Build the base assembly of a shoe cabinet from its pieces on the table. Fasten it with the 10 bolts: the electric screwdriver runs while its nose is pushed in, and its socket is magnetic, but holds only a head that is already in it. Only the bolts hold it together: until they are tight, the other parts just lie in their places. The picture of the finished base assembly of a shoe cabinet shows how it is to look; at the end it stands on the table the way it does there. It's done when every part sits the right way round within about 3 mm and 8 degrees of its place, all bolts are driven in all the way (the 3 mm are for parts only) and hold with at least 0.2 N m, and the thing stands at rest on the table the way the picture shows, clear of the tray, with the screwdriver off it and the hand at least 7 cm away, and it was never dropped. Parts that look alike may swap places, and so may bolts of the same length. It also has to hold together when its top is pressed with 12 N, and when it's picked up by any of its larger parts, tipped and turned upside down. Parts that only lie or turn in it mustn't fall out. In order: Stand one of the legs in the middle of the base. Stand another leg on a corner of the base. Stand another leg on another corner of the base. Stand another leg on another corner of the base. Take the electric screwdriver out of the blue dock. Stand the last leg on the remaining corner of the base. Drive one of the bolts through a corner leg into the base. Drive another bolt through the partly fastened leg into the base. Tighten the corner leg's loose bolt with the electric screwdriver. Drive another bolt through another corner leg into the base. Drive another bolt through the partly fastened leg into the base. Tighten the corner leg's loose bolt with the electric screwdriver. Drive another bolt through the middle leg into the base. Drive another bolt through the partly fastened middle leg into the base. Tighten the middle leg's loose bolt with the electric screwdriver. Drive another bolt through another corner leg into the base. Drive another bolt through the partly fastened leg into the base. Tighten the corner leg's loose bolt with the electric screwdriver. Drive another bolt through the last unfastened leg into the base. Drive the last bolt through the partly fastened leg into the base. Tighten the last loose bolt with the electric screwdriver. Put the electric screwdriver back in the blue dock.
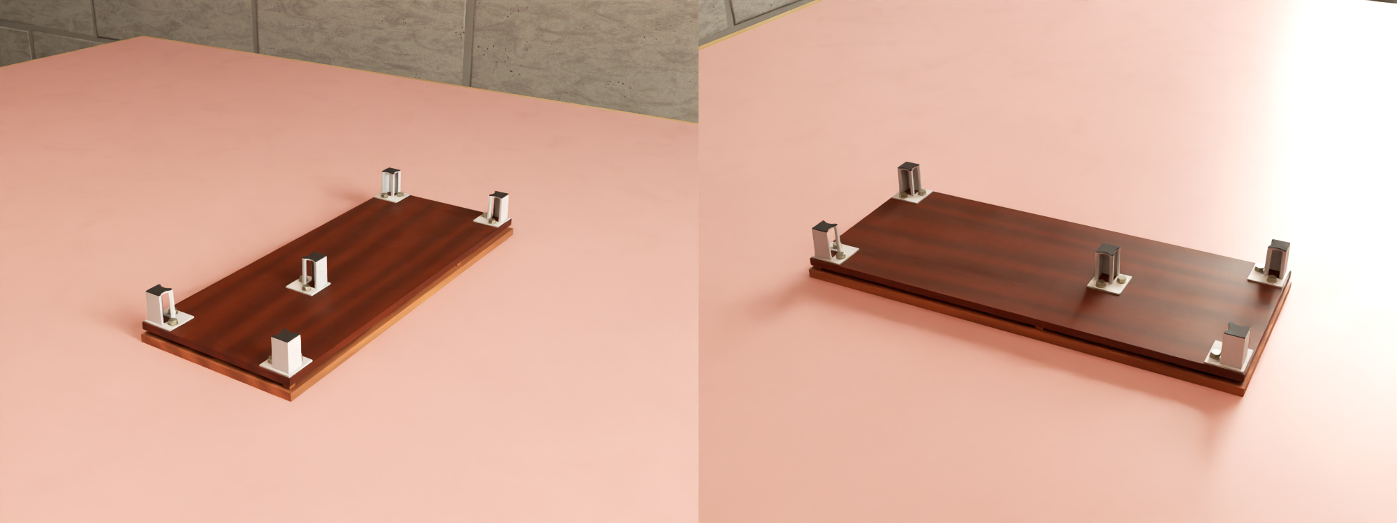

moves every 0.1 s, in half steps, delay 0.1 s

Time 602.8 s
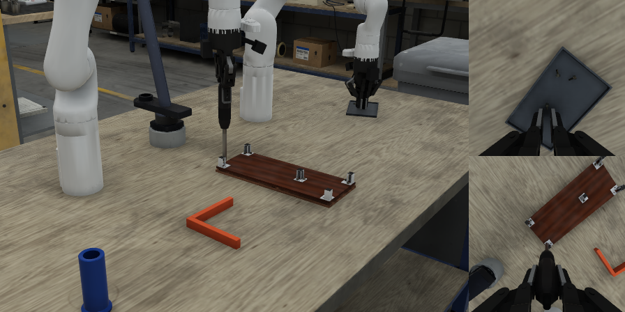C522 R499597573503600500523499403028e441469547 L609639696503600499591498541010e581485686

R500502500 L500508500
L500504500500500500490
R500502500
hold
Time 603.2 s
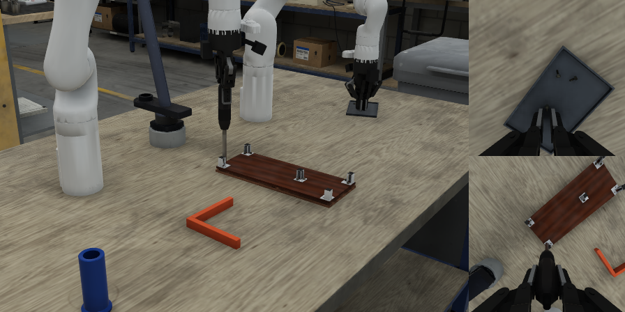C522 R499598573503600500523499403028e442469547 L609640696503600499591498541007e582485686

R500502500 L500506500
L500500500
hold
L500498500
hold
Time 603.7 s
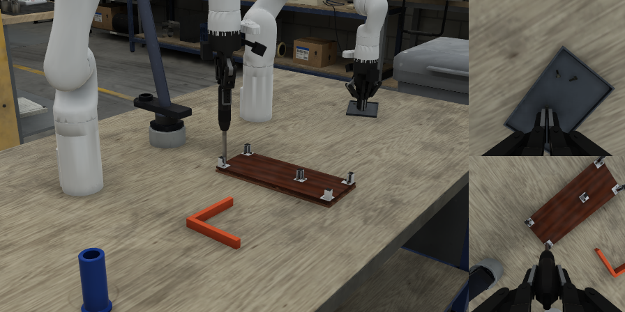C522 R499598573503600500523499403028e442469547 L609640696502600499591498541002e582485686

L500492500
L500486500
L500484500
hold
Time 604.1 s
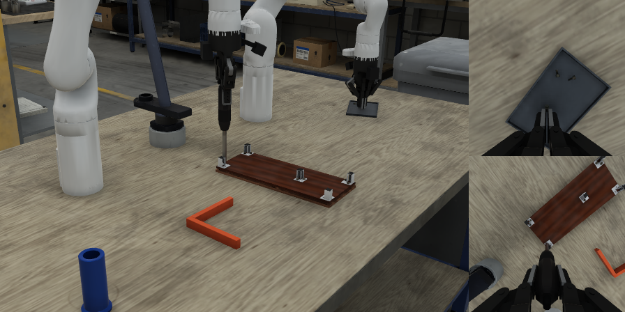C522 R499598573503600500523499403028e442469547 L609637696503600499591498541002e579484685

hold
hold
L500500500
Le509504454
hold
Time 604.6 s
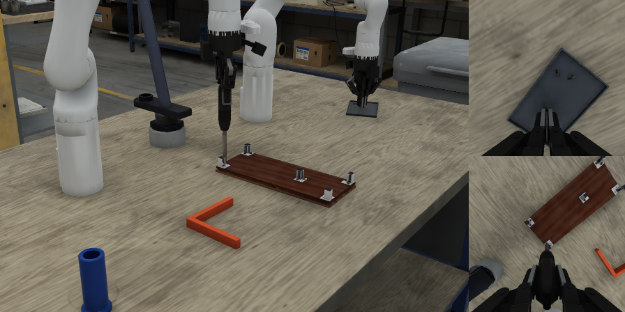C522 R499598573503600500523499403028e442469547 L609637696503600499591498541002e580484683

hold
hold
hold
hold
hold
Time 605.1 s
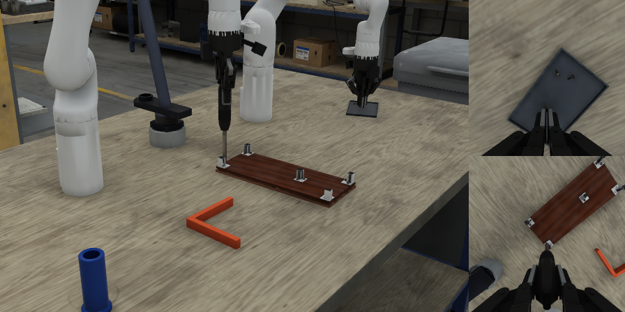C522 R499598573503600500523499403028e442469547 L609637696503600499591498541002e581484679

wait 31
L500496497
L498490494500504500500
L490484485498514501500
L479480474495528504500
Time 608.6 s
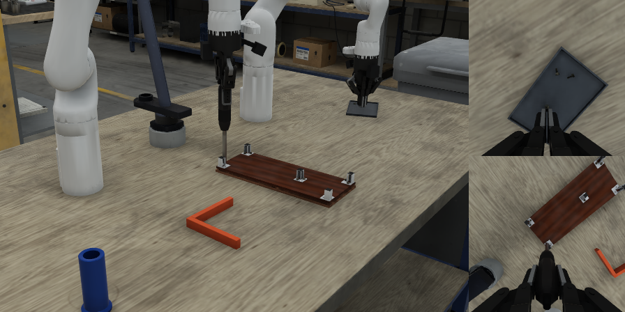C522 R499598573503600500523499403028e442469547 L609636695503600499592498538002e579483679

L468478457492544506500
L459480443489558509500
L452482434485568510500
L448484429482572509500
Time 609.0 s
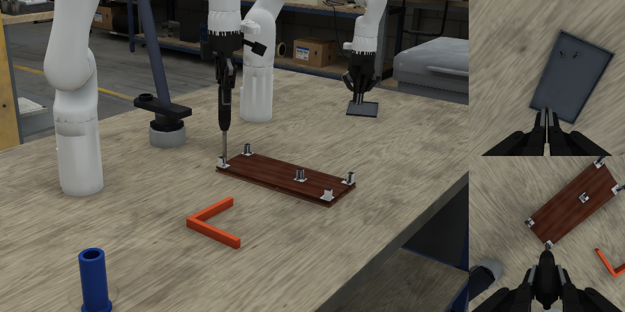C522 R499598573503600500523499403028e442469547 L602632684496600493600504503002e573479679

L448486429479572506500
L446488428478572505500
L445490429477572503500
L445490429474570503500
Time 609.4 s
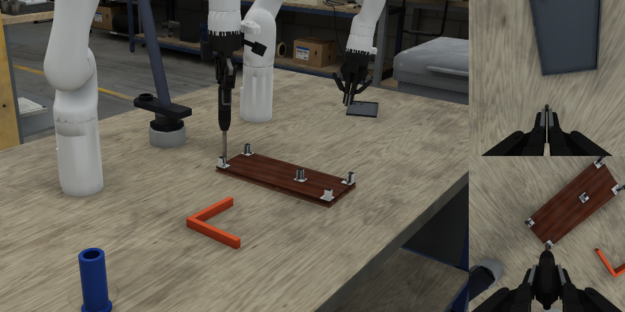C522 R499598573503600500523499403028e442469547 L591629668485597483587505451002e570478681

L448492429473570501500e504504527
L446492428470570501500
L446494428469568500500
L449494428468566498500
